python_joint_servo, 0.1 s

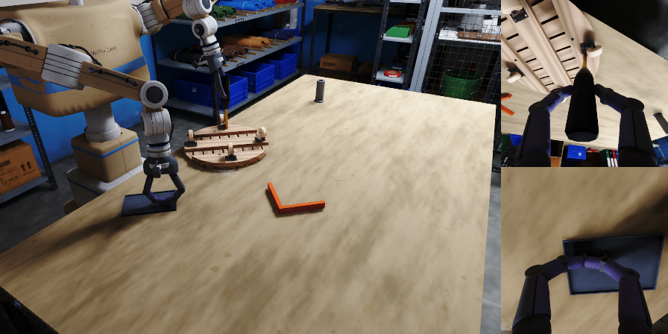R joints 92 2 -121 56 -67 6 -69, 503 -193 7, 11 -15 -98, -81 -59 0, 0, tips 0 -7 129, 0 6 130. L joints 122 36 -113 124 -77 3 112, 388 273 173, 24 10 -97, -44 90 -2, 26, tips 0 20 145, 0 -22 145. Torso joints 448. Base. Camera 1130 -748 606, -45 73 -51, 85 52 0
right.servo_j([1.600, 0.037, -2.106, 0.975, -1.173, 0.106, -1.201])
right.gripper.move(0.000)
right.move_thumb(0.000, -0.007, 0.129)
right.move_index(0.000, 0.006, 0.130)
left.servo_j([2.130, 0.620, -1.968, 2.170, -1.346, 0.050, 1.955])
left.gripper.move(0.026)
left.move_thumb(0.000, 0.020, 0.145)
left.move_index(0.000, -0.022, 0.145)
torso.move(0.448)
base.move(0.000, 0.000, 0.000)

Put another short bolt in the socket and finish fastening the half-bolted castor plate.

right.servo_j([1.609, 0.037, -2.103, 0.977, -1.181, 0.112, -1.201])
right.move_thumb(0.000, 0.011, 0.115)
right.move_index(0.000, -0.022, 0.106)
left.servo_j([2.123, 0.620, -1.971, 2.170, -1.342, 0.043, 1.955])
left.gripper.move(0.011)
left.move_thumb(0.000, -0.011, 0.128)
left.move_index(0.000, 0.023, 0.118)
